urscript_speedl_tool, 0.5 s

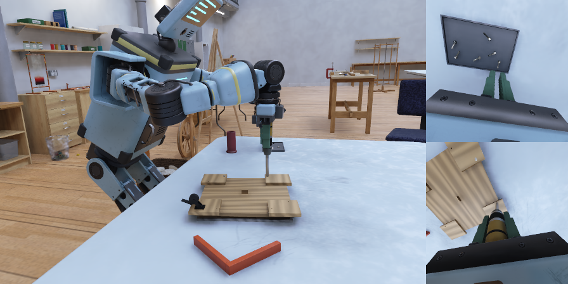R 155 244 938, -1 100 1, 31 0 95, 30. L 204 343 1356, 1 100 0, -21 0 -98, 10. Base. Camera 385, -1 24 97, 100 4 0

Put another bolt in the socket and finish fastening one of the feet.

speedl(in_tool([0.000, 0.000, 0.000, 0.00, 0.00, 0.00]), a=5) # right
rq_move(254) # right
speedl(in_tool([0.017, 0.002, 0.034, 0.02, 0.00, -0.04]), a=5) # left
rq_move(234) # left
set_base([0.000, 0.000, 0.000])
